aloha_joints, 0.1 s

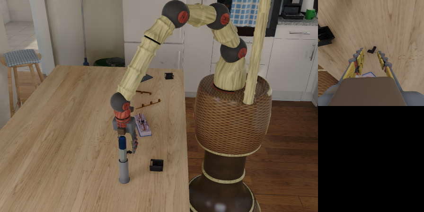R joints -36 37 33 76 -12 45 -32, 521 312 48, -6 -23 -97, 98 -21 -1, 44. Torso joints 255. Base. Camera 330 1503 944, 4 -87 -49, -100 -5 1
[-0.636, 0.644, 0.579, 1.327, -0.209, 0.779, -0.558, 0.33, 0.255, 0.000, 0.000, 0.000]

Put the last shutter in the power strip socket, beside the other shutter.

[-0.622, 0.569, 0.618, 1.414, -0.210, 0.617, -0.900, 0.33, 0.255, 0.000, 0.000, 0.000]
